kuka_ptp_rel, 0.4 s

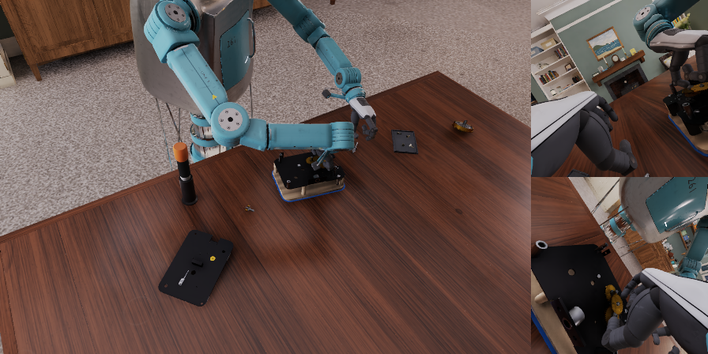R joints 60 29 -58 65 97 -90 -121, 485 -162 827, 15 22 -96, -79 62 2, 25, tips 16 19 107, 17 75 108, 6 43 72. L joints 50 19 -65 73 56 -15 6, 580 -32 833, 21 -50 -84, -72 50 -48, 25, tips 16 -19 106, 16 -74 108, 6 -44 74. Torso joints 309. Base. Camera 681 -1076 1698, -27 64 -72, 92 39 0

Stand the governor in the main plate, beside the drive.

R: PTP_REL {A1 0.24, A2 0.31, A3 0.21, A4 0.82, A5 0.18, A6 -0.34, A7 0.71}
R: GRIP(25.1)
L: GRIP(25.1)
